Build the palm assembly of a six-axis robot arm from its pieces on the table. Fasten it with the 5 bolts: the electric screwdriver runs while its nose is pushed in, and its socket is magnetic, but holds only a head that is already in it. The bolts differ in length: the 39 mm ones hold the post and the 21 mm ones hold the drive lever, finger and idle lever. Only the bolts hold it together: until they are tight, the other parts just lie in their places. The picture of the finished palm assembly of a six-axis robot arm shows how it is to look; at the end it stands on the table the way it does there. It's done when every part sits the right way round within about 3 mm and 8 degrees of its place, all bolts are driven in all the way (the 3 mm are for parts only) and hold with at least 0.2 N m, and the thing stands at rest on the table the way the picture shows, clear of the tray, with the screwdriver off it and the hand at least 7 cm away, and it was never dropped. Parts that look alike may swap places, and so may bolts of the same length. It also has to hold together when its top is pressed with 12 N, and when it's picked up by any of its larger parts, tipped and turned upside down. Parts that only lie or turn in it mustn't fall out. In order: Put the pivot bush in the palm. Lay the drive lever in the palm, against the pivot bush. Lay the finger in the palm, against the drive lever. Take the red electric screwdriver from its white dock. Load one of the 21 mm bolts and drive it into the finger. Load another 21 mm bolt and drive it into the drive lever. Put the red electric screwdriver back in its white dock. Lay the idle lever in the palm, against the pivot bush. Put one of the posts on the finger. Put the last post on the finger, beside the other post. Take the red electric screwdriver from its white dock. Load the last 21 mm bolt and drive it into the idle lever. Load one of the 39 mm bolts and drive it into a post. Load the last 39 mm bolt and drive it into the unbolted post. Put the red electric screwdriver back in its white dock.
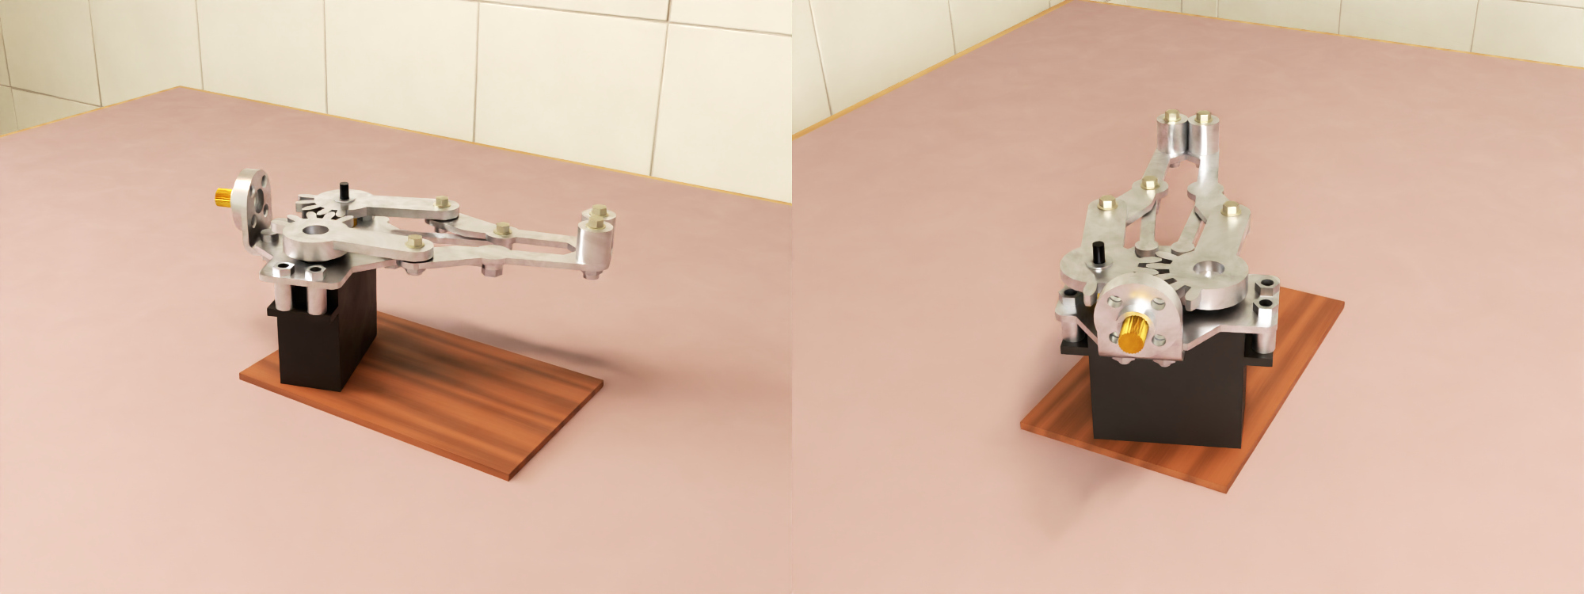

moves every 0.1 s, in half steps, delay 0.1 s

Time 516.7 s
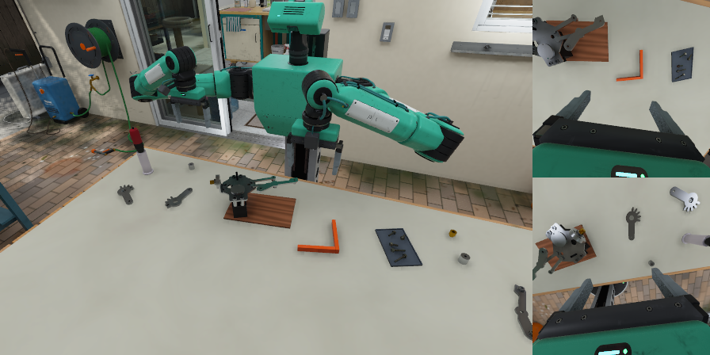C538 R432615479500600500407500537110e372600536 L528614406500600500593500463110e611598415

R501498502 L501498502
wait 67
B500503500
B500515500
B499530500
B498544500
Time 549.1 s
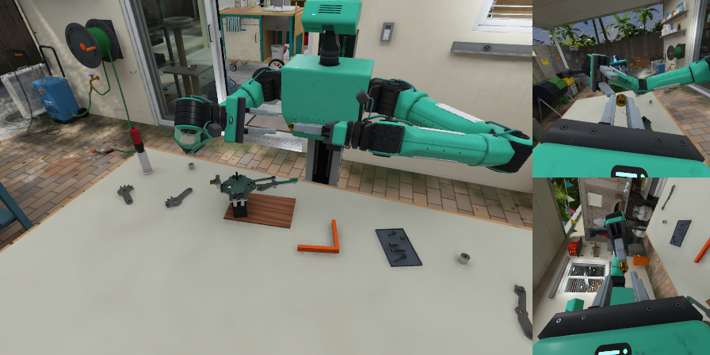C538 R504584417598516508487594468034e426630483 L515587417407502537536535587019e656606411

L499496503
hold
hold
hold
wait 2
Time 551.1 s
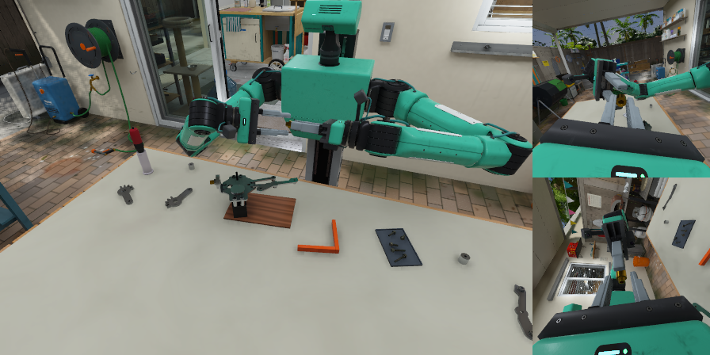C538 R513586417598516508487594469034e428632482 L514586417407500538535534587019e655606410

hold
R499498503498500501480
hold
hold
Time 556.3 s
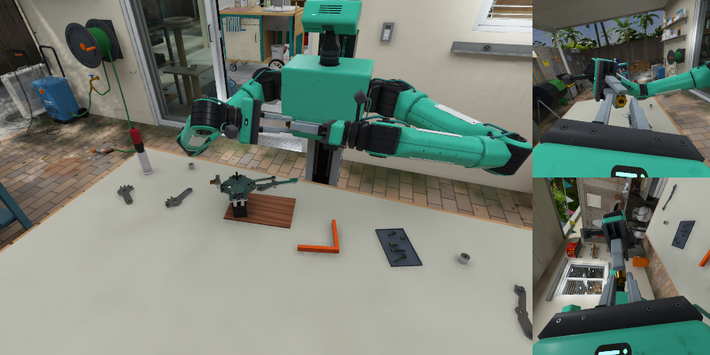C538 R513586417598516507487594468019e428632481 L515586416407500538535534587032e655607411

L525498491
L535500489497500499500
L544500490497500497500
R498504505501498502500 L553504487497500493500
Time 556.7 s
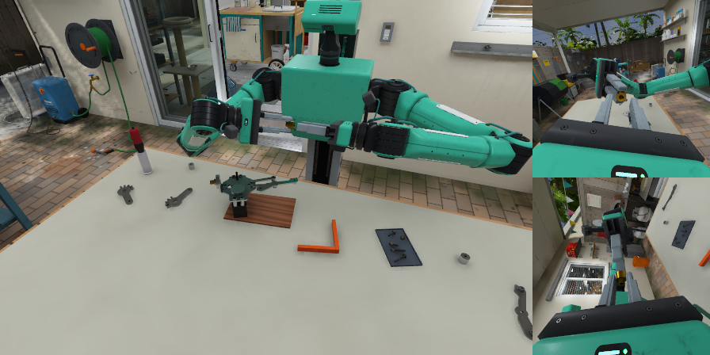C538 R513586417598516507487594468019e428632481 L520586414407500538535534587032e659607412

R494512511503498507500 L560508487495500489500
R485524520508496514500 L564514487494500485500
R477534528511492521500 L567516488492500482500e547476532
R469546533515490529500 L571518488493500479500
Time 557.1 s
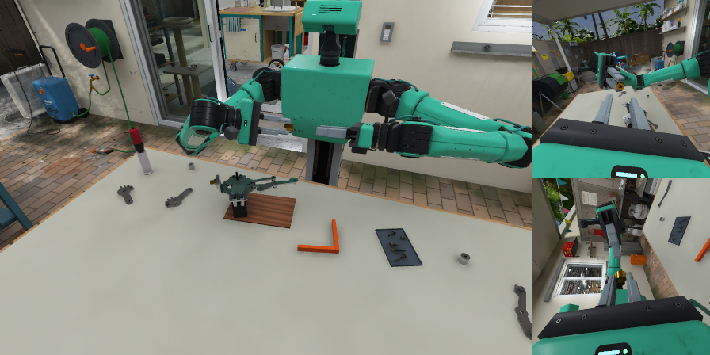C538 R512589419597521510482594471019e427631483 L532588411407508537538534586032e669606418

R465554539515488535500 L574520489490500476500
R461562541517488538500 L575526491489500474500
R459558540518488540500 L573520492490502476500
R458558543516490541500 L575520491491502475500
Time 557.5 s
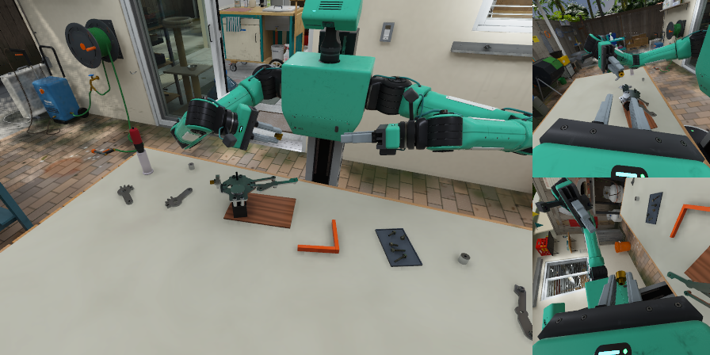C538 R505601426589542521462590479019e422626487 L548593408410526535543533584032e680601426

R458560543516492541500 L577520490491500475500
R457558541514492542500 L577522490489500474500
R457556541513492540500 L577520490489500474500
R457556541511494541500 L577522490491500475500
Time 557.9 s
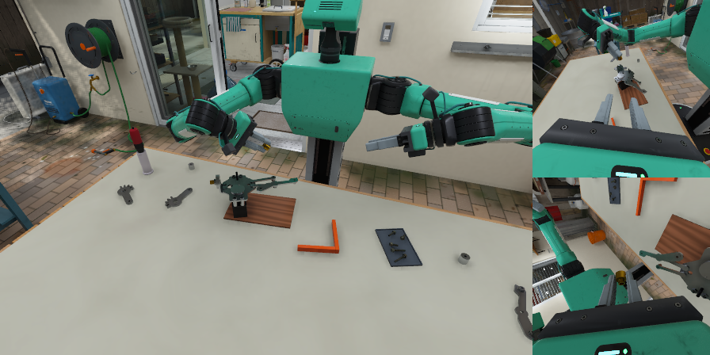C538 R496613435571563532438577486019e418622491 L564598406416544533549531582032e687599434

R455556542512496543500e480472515 L574522489491500475500
R456554539510496544500e476452519 L570520491490502476500e516496521
R455554537508496542500e478440520 L567516493490502478500
R456552539508496542500e481436521 L559510494492500482500
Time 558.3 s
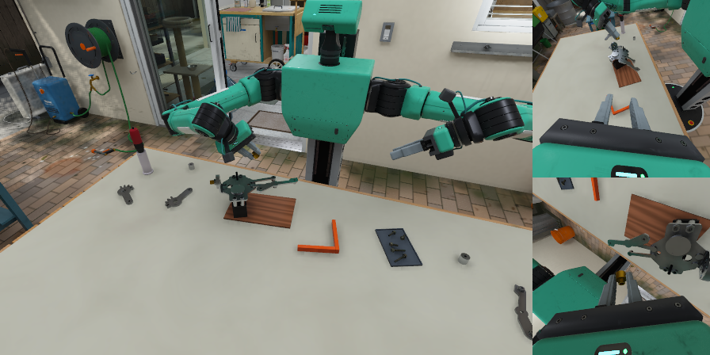C538 R486626443548578540418556490019e414616495 L580603403426560530554527580032e692599440

R454556540506498543500e485438520 L548514494494500485500e509502511
R455554537506498543500e490442517 L533510494495500489500
R455550537503498542500e495440513 L521504497496500491500
R458548534502498539500e498452510 L512504501
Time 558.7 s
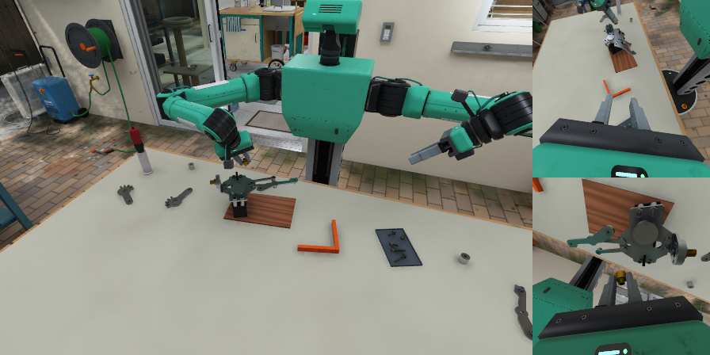C538 R477638451520587545404528490019e410602499 L591605401432569527557525578032e695598443

R464538527501498532500e501458506
R474526520500498524500e503466501
R483518516501500517500e504478498
R491508510500500509500
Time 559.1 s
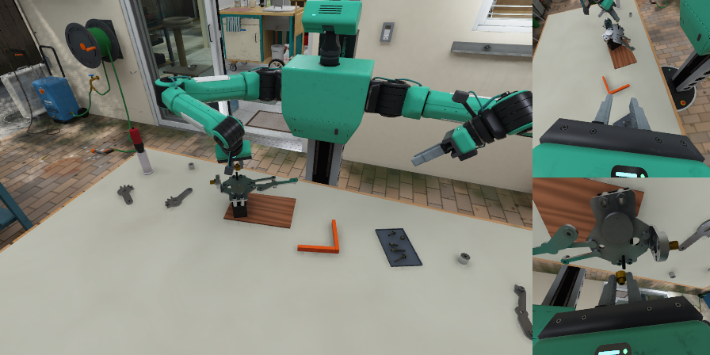C538 R470647456499588547401504489019e410593502 L593606401434571526557525578032e695599444

hold
R499498503 L499498503
hold
hold
hold
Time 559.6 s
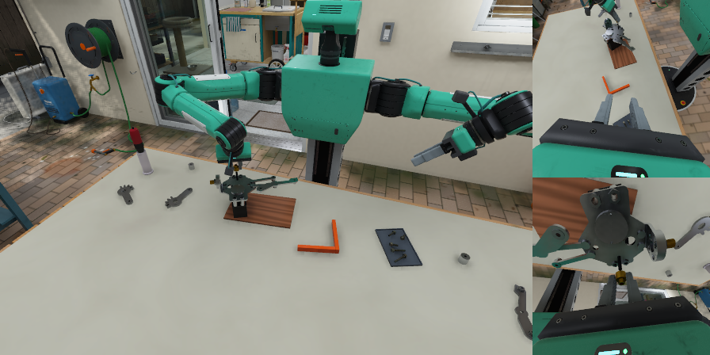C538 R468648457495588546401500489019e410591502 L593606401434570526557525578032e695599444

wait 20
R498500501e505488496
R498502501e505480496
R501504502
R501506502e505490496
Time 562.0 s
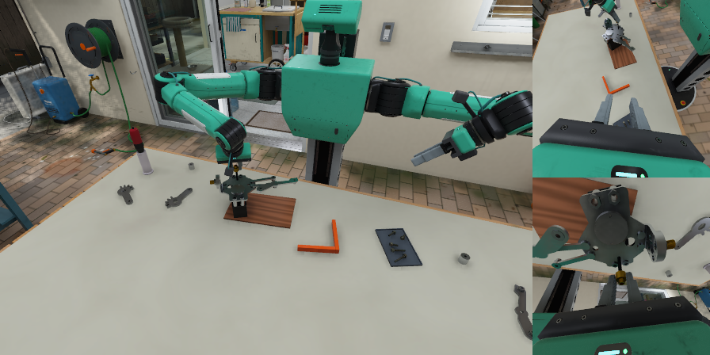C538 R468648457495588547401500489019e410589502 L593606401434570526557525578032e695599444

R498506501
R498504501
R499506503
R499506503
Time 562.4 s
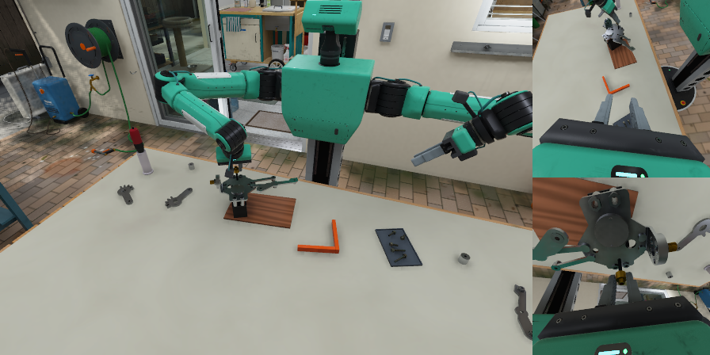C538 R468650457495588547401500489019e411588501 L593606401434570526557525578032e695599444

R499506503
R501506502
R501506502
R499508503
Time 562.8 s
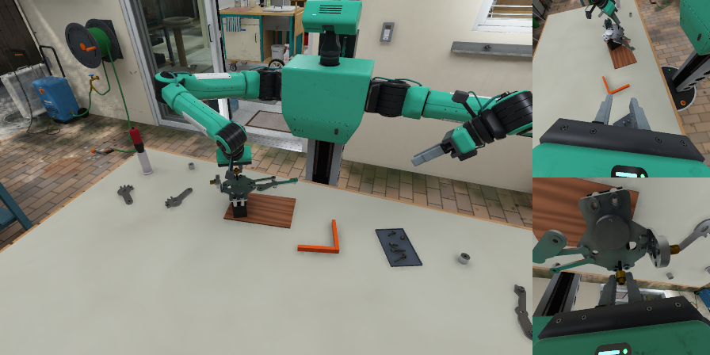C538 R468651457495588547401500489019e411589501 L593606401434570526557525578032e695599444

R499508503
R499510503
R499510503
R499510503
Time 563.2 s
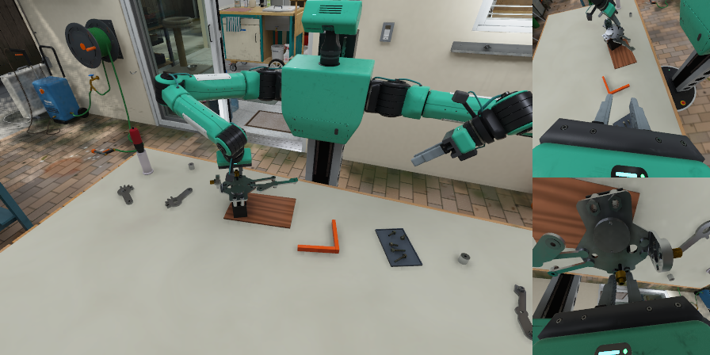C538 R468654457495588546401500489019e411590501 L593606401434570526557525578032e695599444

R501510502
R501510502
R499510503
R499510503
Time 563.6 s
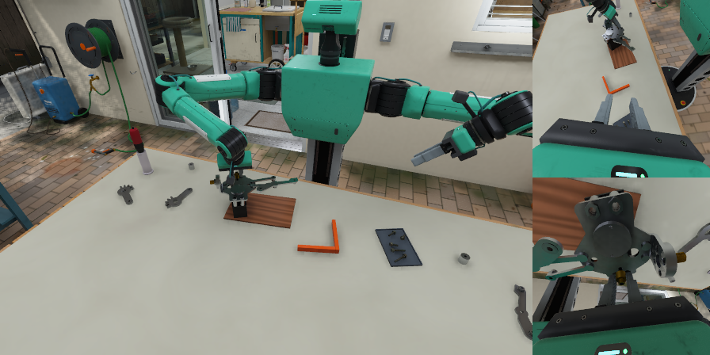C538 R468656457495588547401500489019e411591500 L593606401434571526557525578032e695599444

R499510503
R499508503
R501506502
R501506502
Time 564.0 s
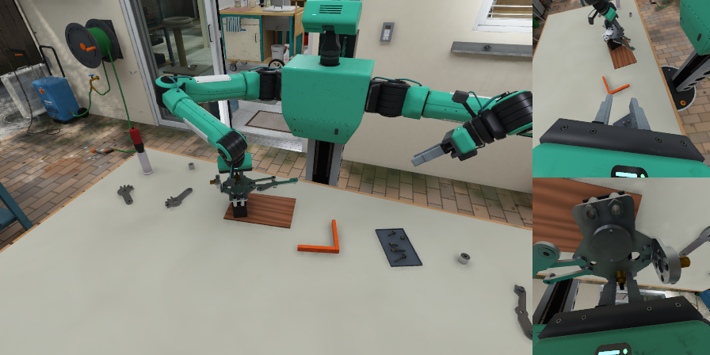C538 R468658457495588547401500489019e410593500 L593606401434570526557525578032e695599444

R499504503
R499504503
hold
R499504503
R499504503500500500500
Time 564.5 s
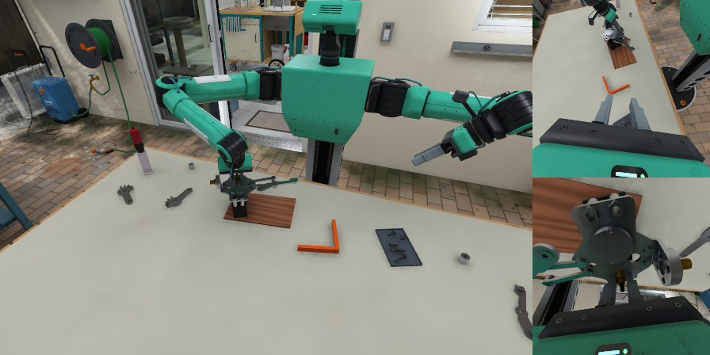C538 R468659457495588547401500489019e411593500 L593606401434570526557525578032e695599444

hold
hold
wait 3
R499504503500500500515
R499504503500500500508
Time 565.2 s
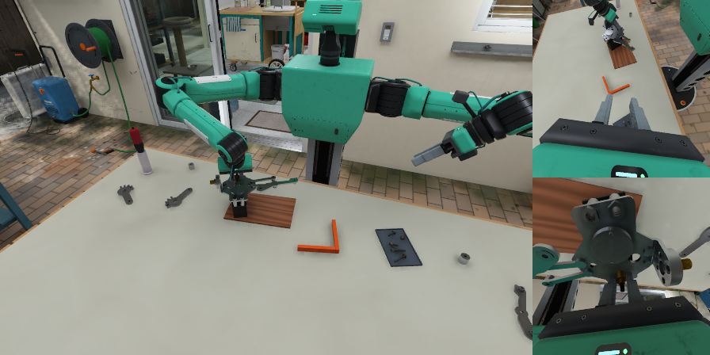C538 R468659457495588547401500489023e411593500 L593606401434570526557525578032e695599444

hold
hold
hold
R500496500
R499490498
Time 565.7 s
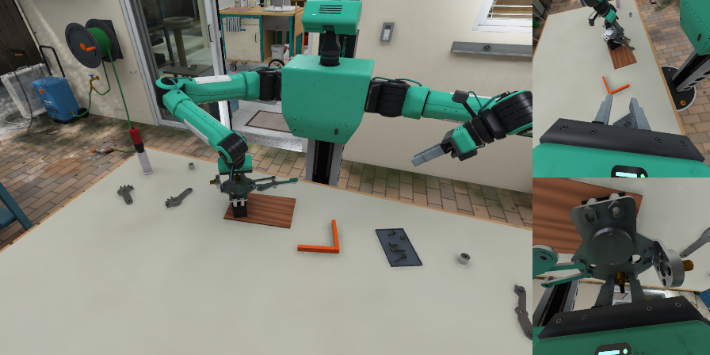C538 R468660457495588547401500489027e411593500 L593606401434570526557525578032e695599444

R499482494
R500474491
R501470488e508482492
R501470487 Le498494496
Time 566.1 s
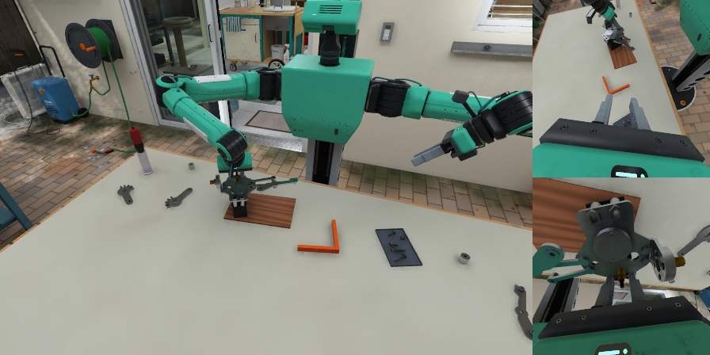C538 R469656455495588547401500489027e411592499 L593606401434571526557525578032e695599444

R500474489e506486493
R499480494 Le497494499
hold
R500494500
